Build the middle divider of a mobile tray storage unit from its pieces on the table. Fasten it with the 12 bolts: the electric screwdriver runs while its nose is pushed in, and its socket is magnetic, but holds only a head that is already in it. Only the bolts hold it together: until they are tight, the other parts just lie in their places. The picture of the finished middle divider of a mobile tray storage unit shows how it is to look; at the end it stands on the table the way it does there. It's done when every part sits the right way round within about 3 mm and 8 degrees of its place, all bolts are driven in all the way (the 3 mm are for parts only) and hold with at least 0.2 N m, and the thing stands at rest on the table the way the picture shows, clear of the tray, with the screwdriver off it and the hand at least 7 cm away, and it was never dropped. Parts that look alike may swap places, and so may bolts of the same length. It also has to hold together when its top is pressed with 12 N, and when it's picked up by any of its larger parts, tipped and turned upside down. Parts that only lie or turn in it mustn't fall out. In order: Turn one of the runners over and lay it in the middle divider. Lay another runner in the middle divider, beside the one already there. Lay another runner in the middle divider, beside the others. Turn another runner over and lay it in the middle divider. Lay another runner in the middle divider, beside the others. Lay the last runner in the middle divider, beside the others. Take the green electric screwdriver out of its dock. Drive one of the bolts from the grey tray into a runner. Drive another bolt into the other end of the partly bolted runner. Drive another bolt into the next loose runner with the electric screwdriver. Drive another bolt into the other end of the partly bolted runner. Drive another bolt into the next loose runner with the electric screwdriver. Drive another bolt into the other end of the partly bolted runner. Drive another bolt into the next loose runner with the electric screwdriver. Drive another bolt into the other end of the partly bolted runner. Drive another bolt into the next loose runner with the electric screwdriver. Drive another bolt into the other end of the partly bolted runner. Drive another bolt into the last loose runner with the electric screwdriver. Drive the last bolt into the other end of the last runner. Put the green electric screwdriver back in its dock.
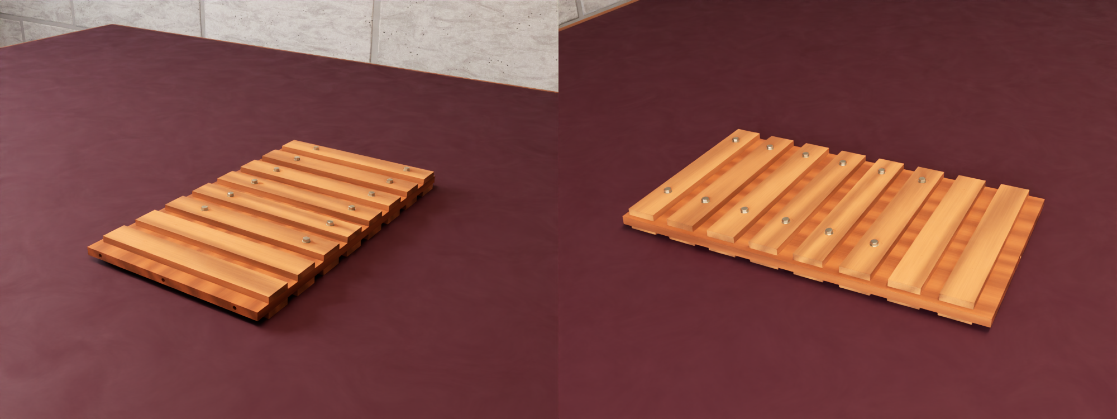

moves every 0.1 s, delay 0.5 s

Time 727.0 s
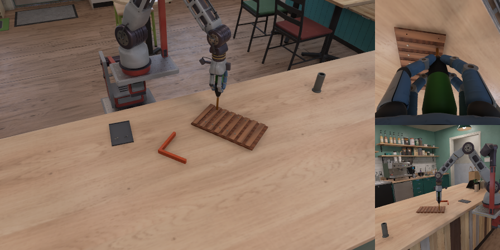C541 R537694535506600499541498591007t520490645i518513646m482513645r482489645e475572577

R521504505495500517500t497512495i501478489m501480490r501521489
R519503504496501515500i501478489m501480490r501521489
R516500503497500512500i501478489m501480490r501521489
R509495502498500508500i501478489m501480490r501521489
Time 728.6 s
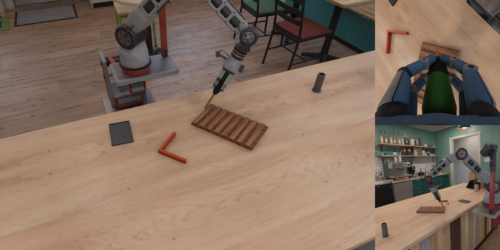C541 R535690531454588486525527593007t520490645i518513646m482513645r482489645e494584576

R456512480505491515500i501478489m501480490r501521490
R456513480505492515500i501478489m501480490r501521490
R456514481505492514500i501478489m501480490r501521490
R455515481506493513500i501478489m501480490r501521489
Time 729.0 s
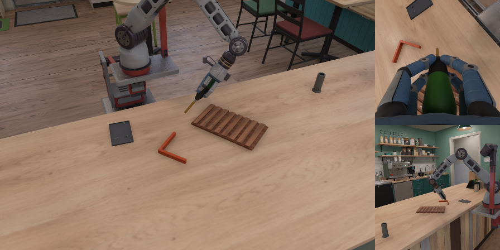C541 R516693523441579484507525596007t520490645i518513646m482513645r482489645e491584571

R456514481506494512500i501478489m501480490r501521489
R457515481505495511500i501478489m501480490r501521489
R459514483504496509500i501478489m501480490r501521489
R464514484503496508500i501478489m501480490r501521489
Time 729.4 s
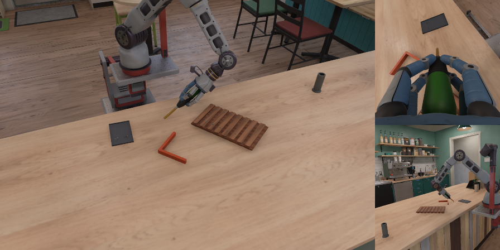C541 R496698514428567480490518598007t520490645i518513646m482513645r482489645e490587564

R470512487503497506500i501478489m501480490r501521489
R477511490502498504500i501478489m501480490r501521489
R484509493501499503500i501478489m501480490r501521489
R490509495i501478489m501480490r501521489
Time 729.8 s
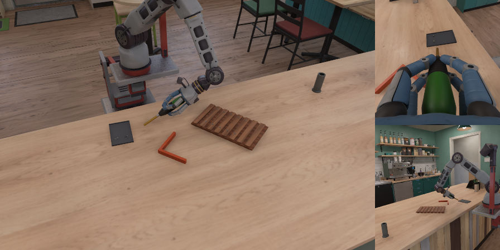C541 R477704505419555479479507598007t520490645i518513646m482513645r482489645e489592555

R493507497500499501500i501478489m501480490r501521489
R495505498i501478489m501480490r501521489
Rt498512494i501478489m501480490r501521489
R500500500i501478489m501480490r501521489
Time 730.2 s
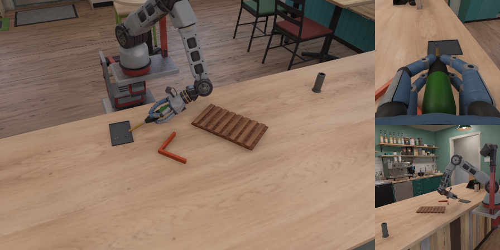C541 R464709500415548477475501597007t520490645i518513646m482513645r482489645e486597547

Ri501478489m501480490r501521489
Ri501478489m501480490r501521489
Ri501478489m501480490r501521489
Ri501478489m501480490r501521489
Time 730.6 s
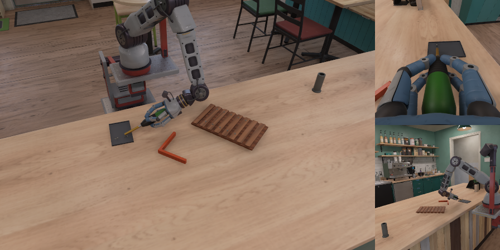C541 R460713498414546477474500596007t520490645i518513646m482513645r482489645e486600544

Ri501478489m501480490r501521489
Ri501478489m501480490r501521489
Ri501478489m501480490r501521489
Ri501478488m501480490r501521489
Ri501478488m501480490r501521489
Ri501478489m501480490r501521489
Ri501478489m501480490r501521489
Ri501478489m501480490r501521489
Ri501478489m501480490r501521489
Ri501478489m501480490r501521489
Ri501478489m501480490r501521489
Ri501478489m501480490r501521489
Ri501478489m501480490r501521489
R500500499i501478489m501480490r501521489
R498500498i501478489m501480490r501521489
R496500497501500500500i501478489m501480490r501521489
R495500497i501478489m501480490r501521489
R495501497i501478489m501480490r501521489
R495501498i501478489m501480490r501521489
